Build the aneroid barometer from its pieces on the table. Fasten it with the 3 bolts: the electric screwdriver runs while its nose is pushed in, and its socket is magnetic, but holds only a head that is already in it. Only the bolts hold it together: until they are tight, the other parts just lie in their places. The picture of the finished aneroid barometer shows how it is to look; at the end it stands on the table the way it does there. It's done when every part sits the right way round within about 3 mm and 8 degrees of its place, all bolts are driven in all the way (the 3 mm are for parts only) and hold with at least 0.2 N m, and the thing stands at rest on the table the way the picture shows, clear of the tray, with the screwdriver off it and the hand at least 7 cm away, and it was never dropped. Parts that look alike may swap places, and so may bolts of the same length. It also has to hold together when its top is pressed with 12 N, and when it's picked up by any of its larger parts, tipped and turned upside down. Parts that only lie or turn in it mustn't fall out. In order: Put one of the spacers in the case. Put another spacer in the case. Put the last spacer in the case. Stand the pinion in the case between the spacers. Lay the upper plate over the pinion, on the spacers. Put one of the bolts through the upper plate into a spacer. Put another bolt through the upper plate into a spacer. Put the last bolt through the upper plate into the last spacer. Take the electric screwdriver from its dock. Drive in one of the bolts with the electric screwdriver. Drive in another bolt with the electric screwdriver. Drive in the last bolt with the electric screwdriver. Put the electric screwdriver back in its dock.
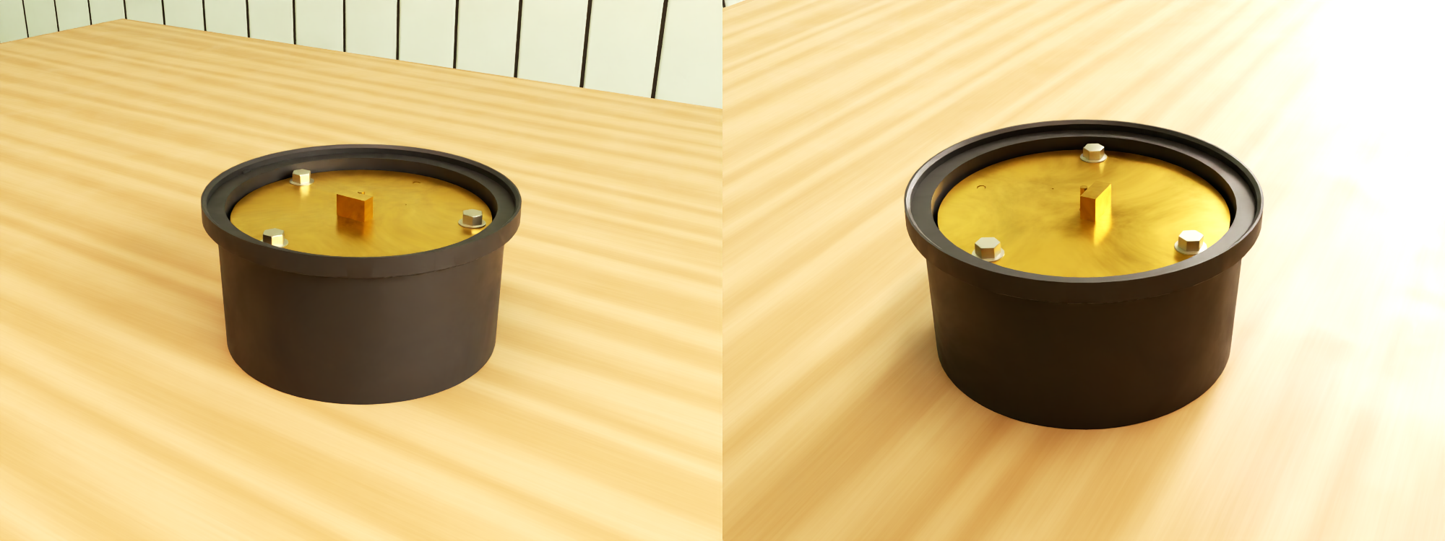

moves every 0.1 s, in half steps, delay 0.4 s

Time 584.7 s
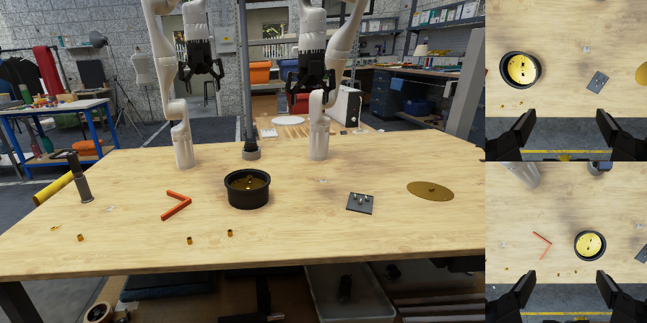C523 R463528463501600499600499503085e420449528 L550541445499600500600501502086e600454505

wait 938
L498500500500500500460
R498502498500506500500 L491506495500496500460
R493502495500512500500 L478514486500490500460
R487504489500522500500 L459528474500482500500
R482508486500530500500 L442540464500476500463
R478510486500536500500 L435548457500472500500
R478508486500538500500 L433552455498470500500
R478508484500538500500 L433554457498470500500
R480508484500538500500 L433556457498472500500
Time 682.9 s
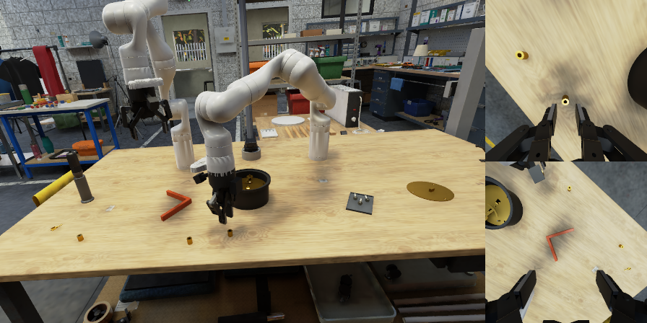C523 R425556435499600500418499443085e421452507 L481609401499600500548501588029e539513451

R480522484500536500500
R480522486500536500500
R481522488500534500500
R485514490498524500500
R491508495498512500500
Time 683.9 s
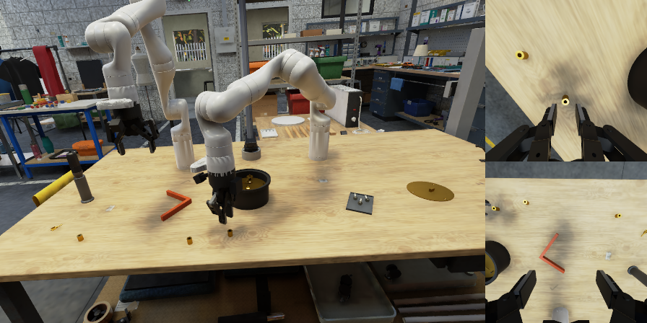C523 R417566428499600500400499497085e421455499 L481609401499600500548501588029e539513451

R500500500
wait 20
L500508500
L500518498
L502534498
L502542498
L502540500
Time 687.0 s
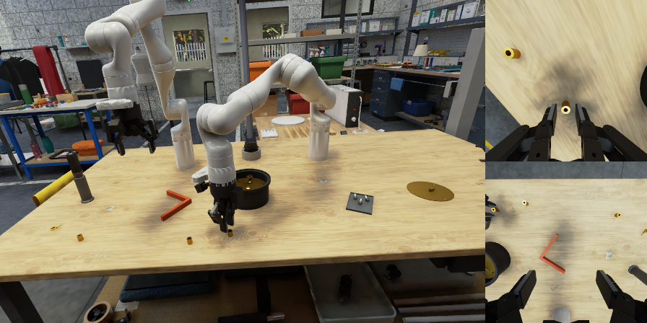C523 R417566428499600500400499497085e421455499 L481619400500600500548500588029e538518449

hold
L500500500
hold
hold
hold
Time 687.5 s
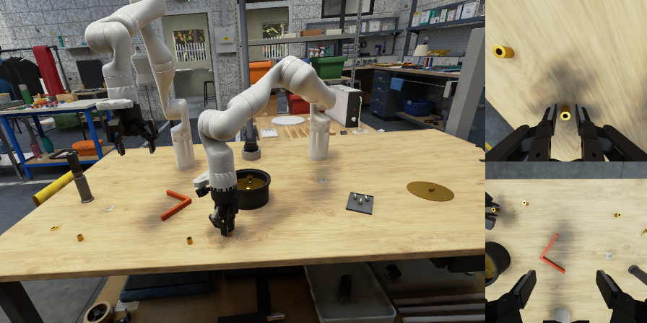C523 R417566428499600500400499497085e421455499 L481620400499600500548501588029e538518449

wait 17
L500500500500500500471
hold
hold
hold
hold
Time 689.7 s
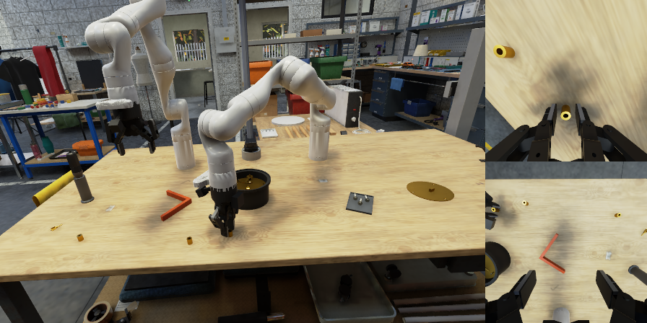C523 R417566428499600500400499497085e421455499 L482620400499600500548501588029e539518449

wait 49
L500494500
L500480500
L500458500
L498432500
L500416504500498500500
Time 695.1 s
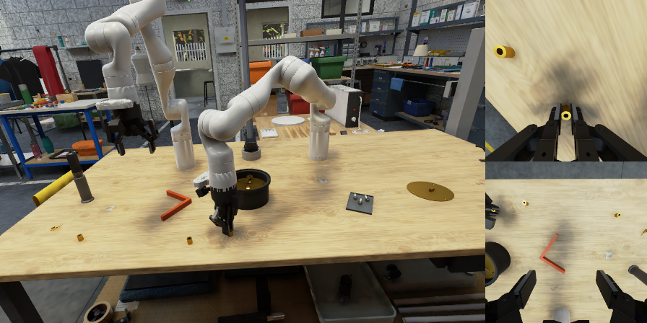C523 R417566428499600500400499497085e421455499 L482620400499600500548501588014e539518449

L505412513500494500500
L515422529500490500500
L529442549502482500500
L537456566502476500500e552416531
L542464576502472500500
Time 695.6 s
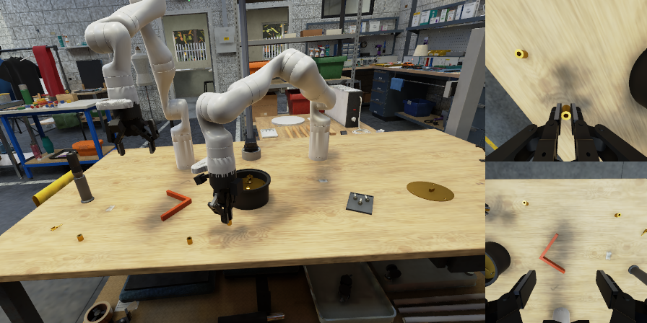C523 R417566428499600500400499497085e421455499 L482605401499600499547501588014e540509452

L545472582502470500500
L549482581502468500500
L551494583502468500500
L549504583502468502500
L547514585500470502500
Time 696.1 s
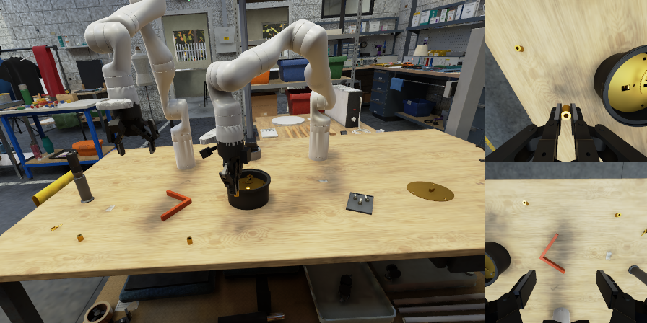C523 R417566428499600500400499497085e421455499 L490592417499600499529501596014e552487462

L547524583500470502500
L547530577500472500500
L542536568502474500500
L530538555502480500500
L518534532500488500500
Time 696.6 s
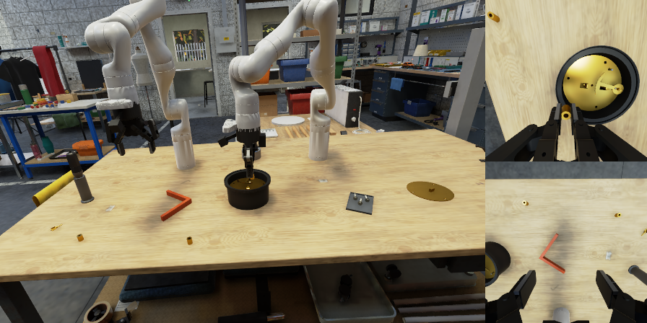C523 R417566428499600500400500497085e421455499 L502592439498600500500500600014e562471476

L508526515
L501514506
L500508502
hold
L500502500
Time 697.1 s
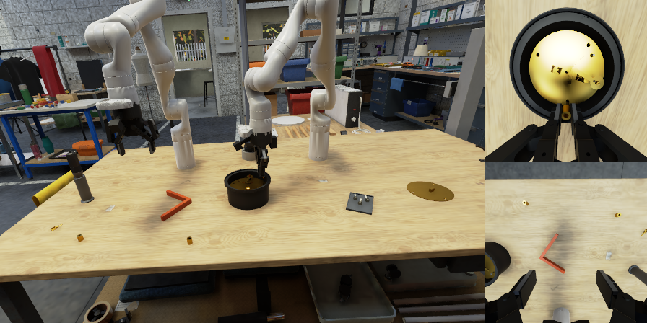C523 R417566428499600500400499497085e421455499 L510602453498600500482500598014e562468480

hold
hold
hold
hold
hold
hold
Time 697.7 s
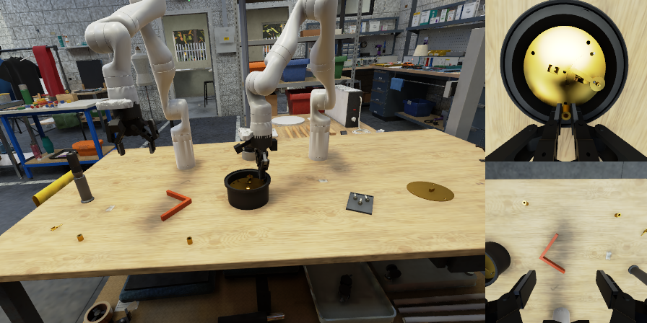C523 R417566428499600500400499497085e421455499 L510603453498600500482500598014e562468480

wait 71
L500502500
L500508500500498498500
L502514500
L502516498498500498500
L502516498
L498514500
L500510500
hold
L500504500
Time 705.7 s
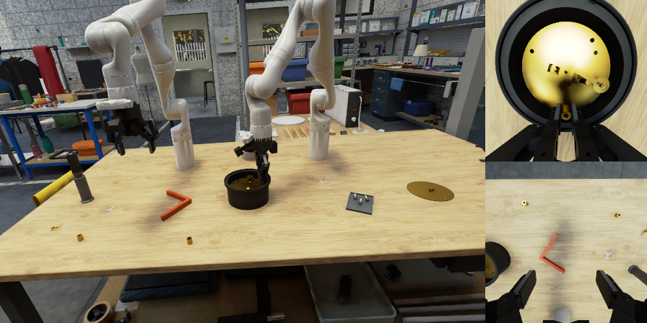C523 R417566428499600500400499497085e421455499 L511606453499600499482501598014e560469479

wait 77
L500506500
hold
hold
hold
hold
hold
hold
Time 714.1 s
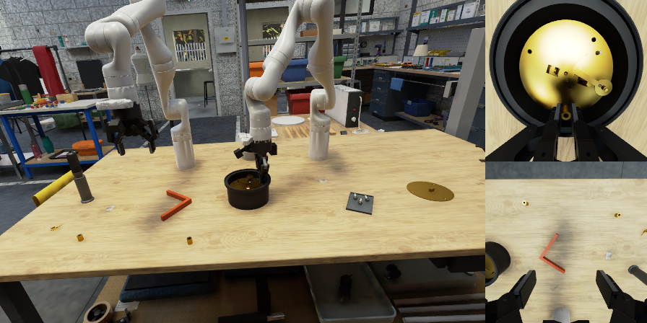C523 R417566428499600500400499497085e421455499 L510607453499600499482501598014e559470479

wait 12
L500506500500500500515
L500506500502500500506
hold
hold
L500498500
hold
hold
hold
hold
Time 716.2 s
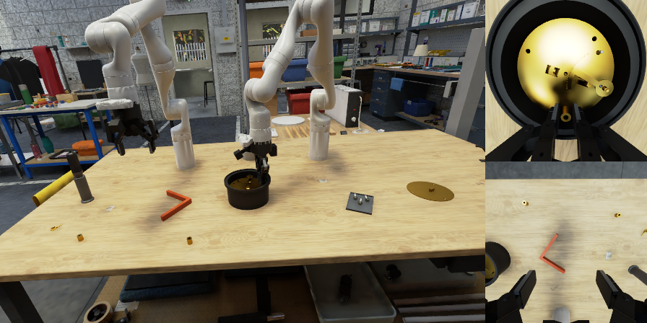C523 R417566428499600500400499497085e421455499 L510608453499600499482500598020e559470478

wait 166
R498502498500498500460 L500498500
R489506493500492500460 L500494500
R477514488500486502460 L500486500
R460524480500476500460 L500474500
R449534473500468500475 L504466500500498500500
R438542468500464500500 L510462495500494500500
R440544468500462500500 L521460492500486500500
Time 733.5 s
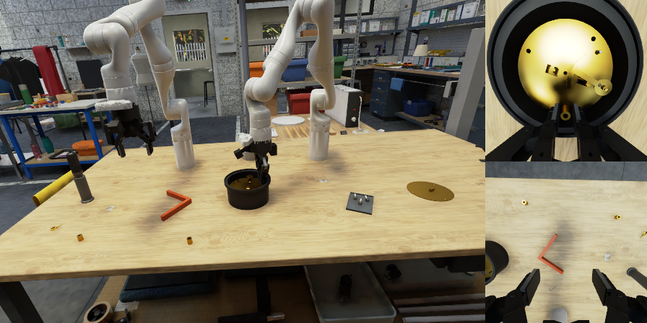C523 R414567427499600500400499492054e420455497 L511607453499600499482500598020e559470479

R438548470500462500500 L537458486500476500500
R440550470498462500500 L548458483500468500500
R438552470500462500500 L554460482500464500500
R438554468500462500500 L556460480500464500500
R440558470500462500500 L560460479502464500500
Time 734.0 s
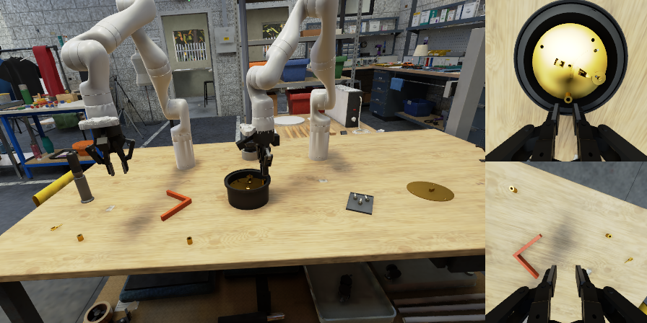C523 R399578419499600500408499460029e412461485 L515597451499600499472501596020e565464484

R442562468498464500500 L558462482502462500500
R440562468498464500500 L556464480500462500500
R440562470500462500500 L558468478500464500500
R443564472500464500500 L558468480502464500500
R451558473498470500500 L558470480502462500500
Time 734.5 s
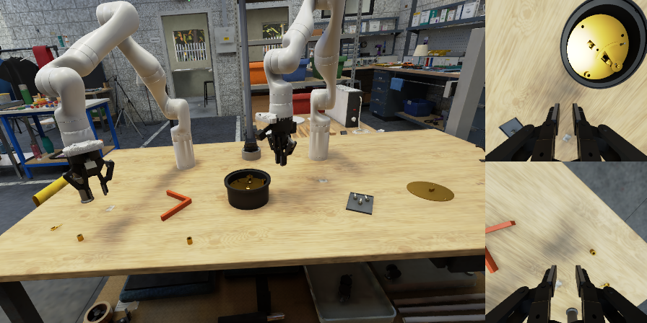C523 R382593412499600500428499431029e400471473 L530586446499600499441501581020e574459493

R466540484498480500500 L556472480500462498500
R483520490498488500500 L558474480500462498500
R493506495 L556474482500464500500
L558476480500464500500
L558478480502464500500
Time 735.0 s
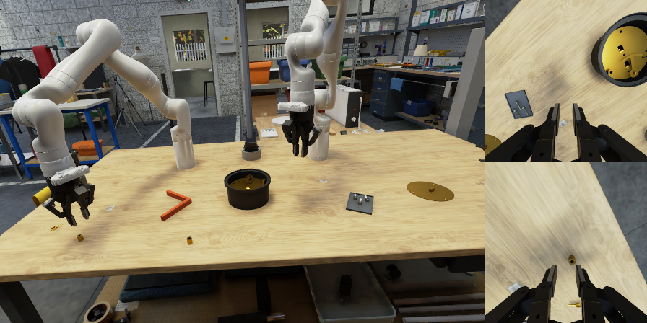C523 R368608405499600500451499413029e388483464 L545578441500600499417501556020e579456499

L558478478502462500500
L558482480500462500500
L558484478500462500500
L556486480500464500500
L556488480500464500500
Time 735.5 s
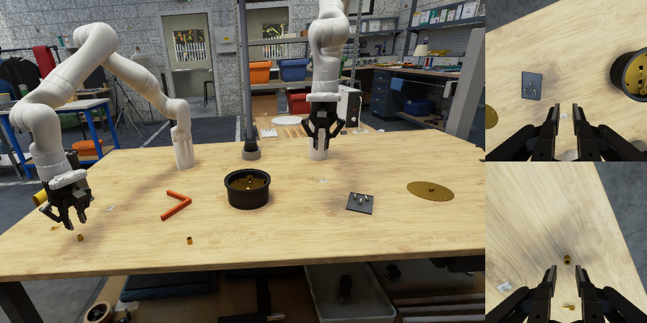C523 R367609405499600499453499412029e387483464 L560571435500600500403500525020e583454501

L552488482500466500500
L549492485502470498500
L531496489500480498500
L515498494500488500500
hold
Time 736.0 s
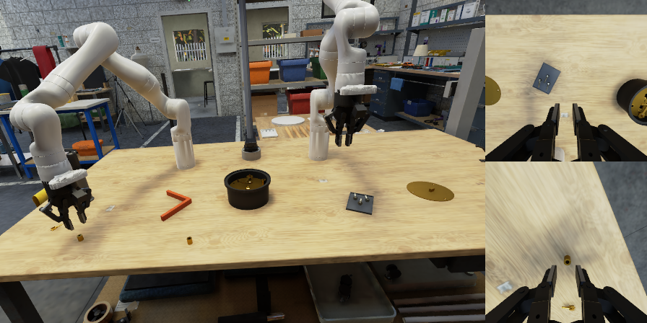C523 R367609405499600499453499412029e387483464 L575567430500600499400500492020e586454501

L502498500
hold
L500500500
hold
hold
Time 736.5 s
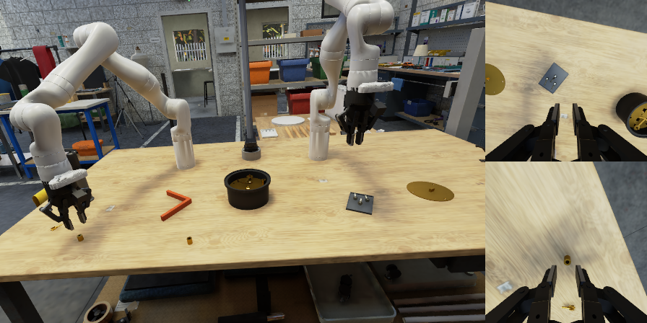C523 R367609405499600499453499412029e387483464 L579567428500600499402500481020e586455500

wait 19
R500506500
R500516500
R500530498
R500542496
R500542496
R500534498
R500520498
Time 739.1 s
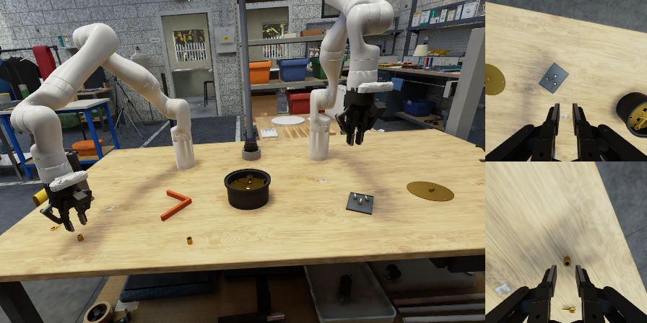C523 R367611404499600499453499412029e387484463 L579567428500600499402500481020e586455500

R500512500
hold
hold
hold
hold
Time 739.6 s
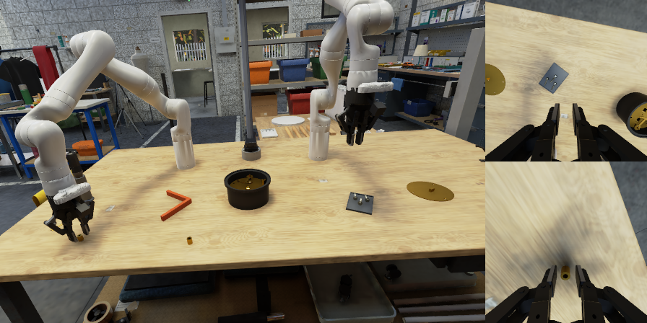C523 R367620404499600499453499412029e385489459 L579567428500600499402500481020e586455500

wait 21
R500500500500500500471
hold
hold
hold
hold
hold
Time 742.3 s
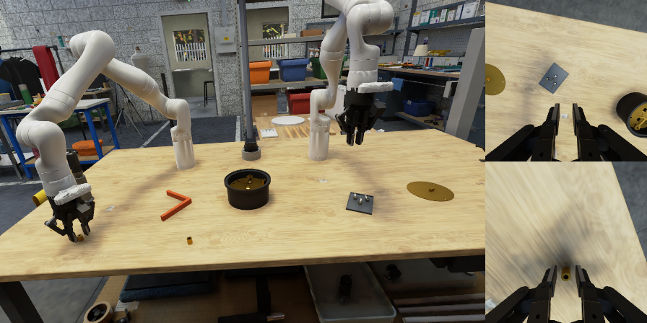C523 R367620404499600499453499412017e385489459 L579567428500600499402500481020e586455500

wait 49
R500496500
R500492500
R500482500
R500476500
R510470503500496500500
R523470508502490500500
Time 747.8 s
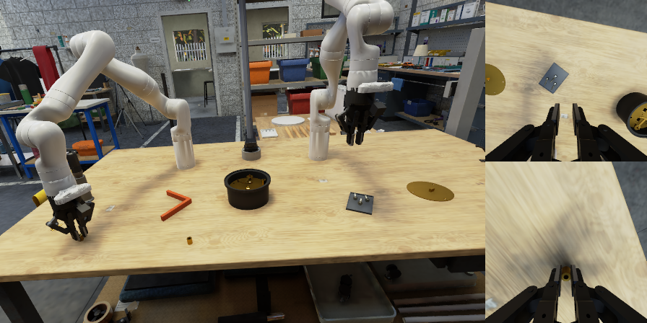C523 R367619404499600499453499412013e385489460 L579567428500600499402500481020e586455500

R548466513500482500500
R568464519500474500500
R583462521500468500500
R587462523500466500500e547460527
R587466525500466500500
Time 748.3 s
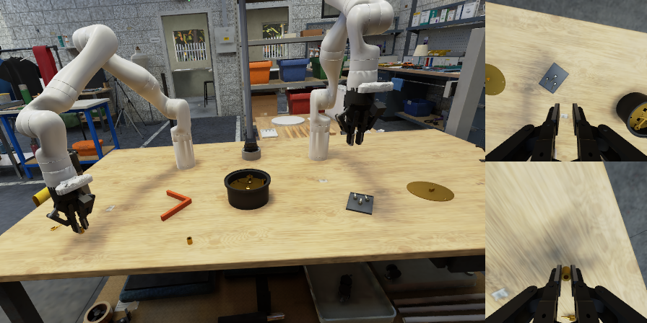C523 R370612405499600499457499410013e387485462 L579567428500600499402500481020e586455500

R589470525502466500500
R589472527502466500500
R589472525500466500500
R589474525500466500500
R591478526502464500500
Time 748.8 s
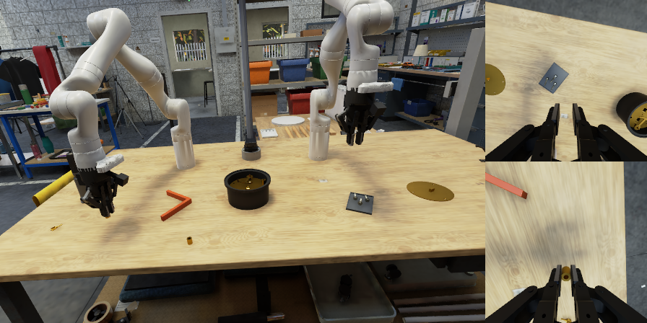C523 R394602411499600498488498401013e399473471 L579567428500600499402500481020e586455500

R592480528502464498500
R591480526500464498500
R589486527500464500500
R593490524500464500500
R593494526502464500500
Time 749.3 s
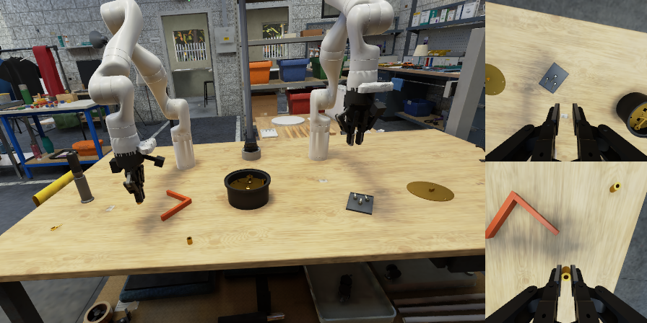C523 R417596418500600499521499402013e408466477 L579567428500600499402500481020e586455500

R595494524500464500500
R593498526500464500500
R592502528500464500500
R589504527500464498500
R591506526500464498500
